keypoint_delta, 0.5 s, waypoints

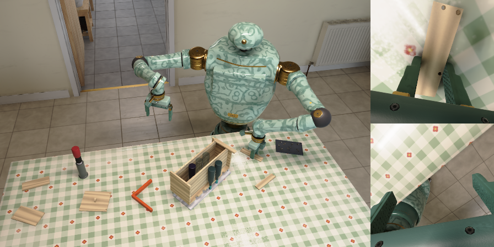R -122 1073 1253, 0 100 0, -96 0 30, 110. L 392 1304 1204, 0 100 1, 60 -1 80, 32. Base. Camera 1318, 1 67 74, 100 -1 0

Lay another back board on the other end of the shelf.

R497486501510494497511505499 L502486500476500475516499525
